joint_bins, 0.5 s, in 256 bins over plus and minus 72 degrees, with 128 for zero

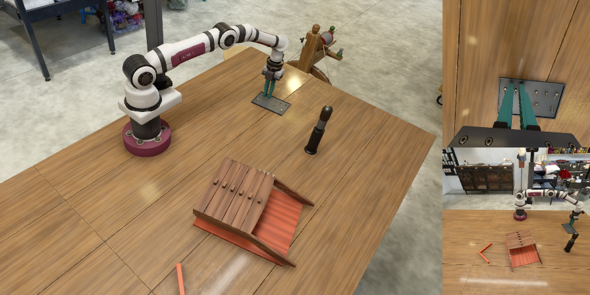R joints -74 74 40 -22 78 132, 158 543 15, 0 0 -100, 99 16 0, 10. Camera 682 -484 829, -41 56 -72, 75 65 8

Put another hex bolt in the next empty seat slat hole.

128 128 128 128 128 128 0
